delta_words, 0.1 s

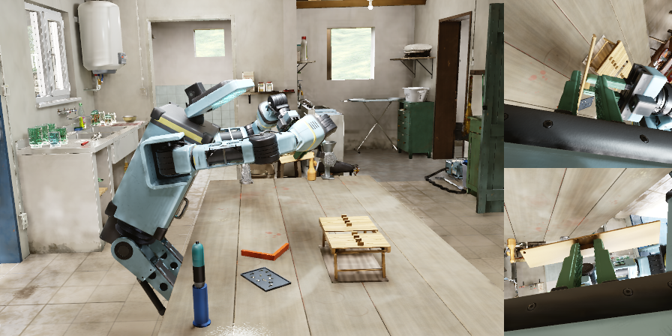R 182 353 1952, -43 65 63, -82 1 -57, 17. L 184 304 2029, 36 77 -53, 44 -64 -63, 20. Base. Camera 1416, -1 20 98, 100 3 0

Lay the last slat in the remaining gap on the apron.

R right 1 down 1 near 4 ccw 1 tipright 1 close 17 L right 0 B500500500
